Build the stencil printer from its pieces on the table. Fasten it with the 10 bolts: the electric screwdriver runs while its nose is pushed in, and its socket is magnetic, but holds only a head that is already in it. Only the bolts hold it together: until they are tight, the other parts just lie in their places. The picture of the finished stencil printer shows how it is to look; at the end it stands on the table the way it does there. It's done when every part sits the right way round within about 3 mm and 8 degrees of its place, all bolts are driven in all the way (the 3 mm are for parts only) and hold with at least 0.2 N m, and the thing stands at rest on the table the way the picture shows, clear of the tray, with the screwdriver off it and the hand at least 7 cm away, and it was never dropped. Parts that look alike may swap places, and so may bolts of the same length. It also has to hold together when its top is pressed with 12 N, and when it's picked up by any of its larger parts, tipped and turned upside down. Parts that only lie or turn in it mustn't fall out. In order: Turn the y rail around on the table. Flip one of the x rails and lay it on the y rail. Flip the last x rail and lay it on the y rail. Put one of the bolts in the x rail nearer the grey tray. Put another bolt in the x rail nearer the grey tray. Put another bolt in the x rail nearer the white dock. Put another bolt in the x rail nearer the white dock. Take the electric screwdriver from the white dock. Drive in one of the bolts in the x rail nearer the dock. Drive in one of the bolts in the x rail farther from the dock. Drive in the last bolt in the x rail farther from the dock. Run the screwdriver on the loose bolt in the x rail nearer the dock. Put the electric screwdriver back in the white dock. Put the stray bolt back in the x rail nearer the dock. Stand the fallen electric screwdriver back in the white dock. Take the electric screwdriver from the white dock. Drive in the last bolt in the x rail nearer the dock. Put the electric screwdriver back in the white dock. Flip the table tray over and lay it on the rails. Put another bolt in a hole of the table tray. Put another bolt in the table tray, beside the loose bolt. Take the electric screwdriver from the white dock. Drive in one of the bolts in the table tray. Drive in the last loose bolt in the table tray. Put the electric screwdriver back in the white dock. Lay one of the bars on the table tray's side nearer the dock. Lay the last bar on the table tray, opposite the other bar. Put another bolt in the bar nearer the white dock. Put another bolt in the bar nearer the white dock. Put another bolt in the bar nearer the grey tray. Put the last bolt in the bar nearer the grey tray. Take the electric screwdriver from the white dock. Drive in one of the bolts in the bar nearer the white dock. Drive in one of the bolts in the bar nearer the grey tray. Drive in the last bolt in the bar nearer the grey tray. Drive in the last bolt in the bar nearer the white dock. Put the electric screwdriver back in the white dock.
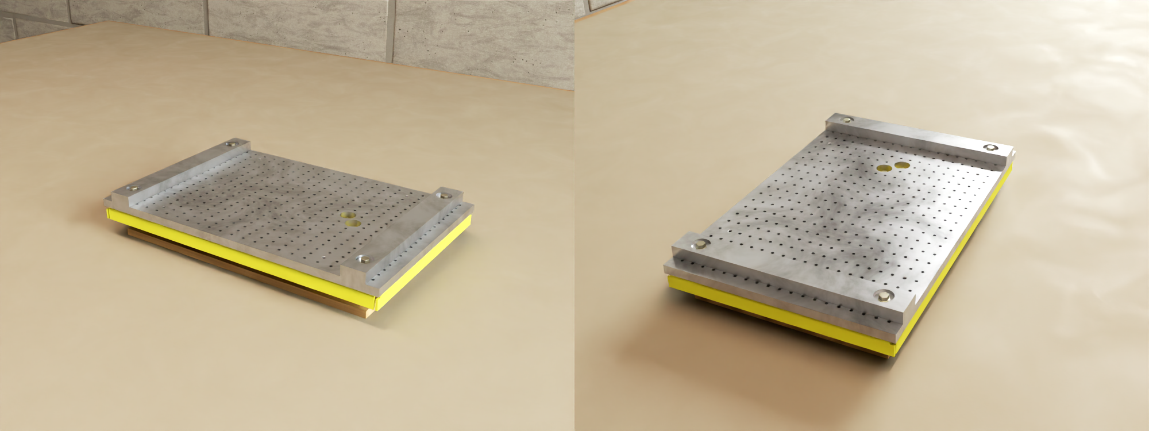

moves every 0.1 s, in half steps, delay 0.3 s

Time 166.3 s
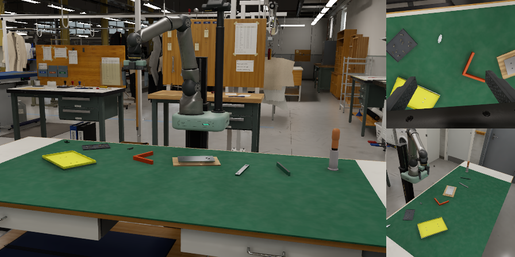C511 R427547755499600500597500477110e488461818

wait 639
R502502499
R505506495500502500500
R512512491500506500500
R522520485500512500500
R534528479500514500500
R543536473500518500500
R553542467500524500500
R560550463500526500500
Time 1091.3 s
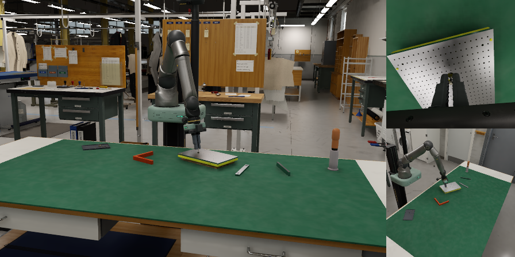C511 R510624722514598483577500564006e481486768

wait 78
R500502500
R500506502
R501510502500500502500
R502512500
R502510499
R499508498502500500500
hold
R500504500
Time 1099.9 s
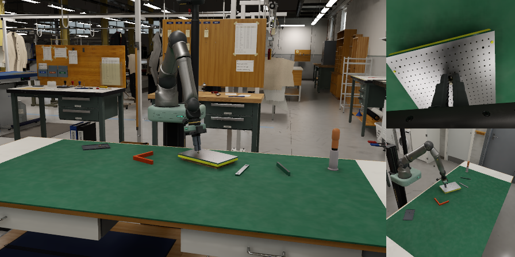C511 R510626722513598483577501564006e483487767

R500504500
R500504500
hold
hold
hold
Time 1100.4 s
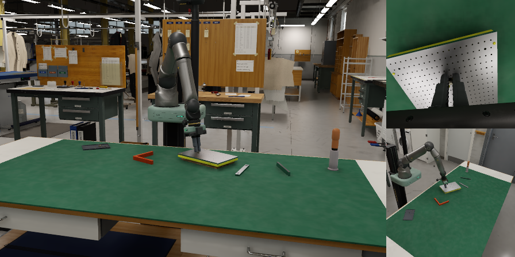C511 R510627722513598483577501564006e483488766

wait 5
R500502500500500500514
R500502500500500500505
hold
hold
R500496500
R500482500
R500468500
R500466500
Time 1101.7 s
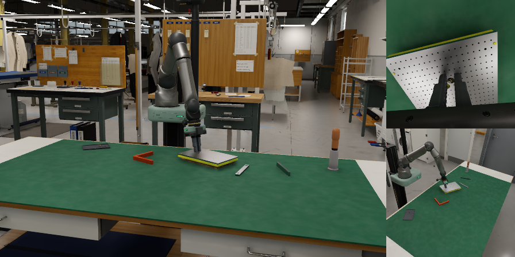C511 R510627722513598483577501564011e483488766

R500474500
R500488500
hold
hold
hold
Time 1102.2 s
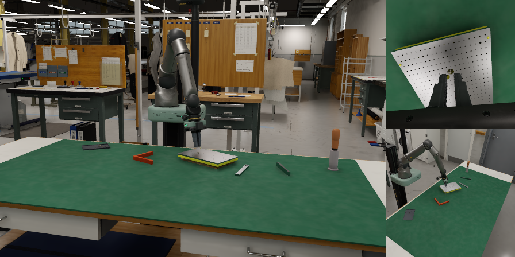C511 R510621722513598483577501564011e481483770

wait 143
R498498501
R495498503498504500500
R488496505499508498500
R481494510499514494500
R470494514498520491500
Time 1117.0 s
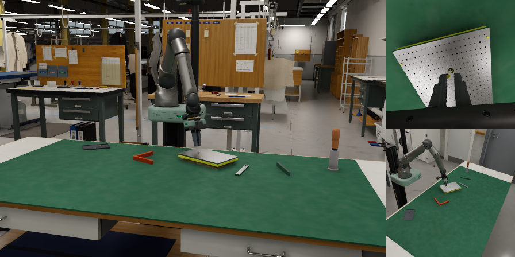C511 R510620722513598483577501564011e481483770

R461492518498524489500
R456492520499528487500
R452496522499532485500
R451498523499532485504
R449500523500532484500
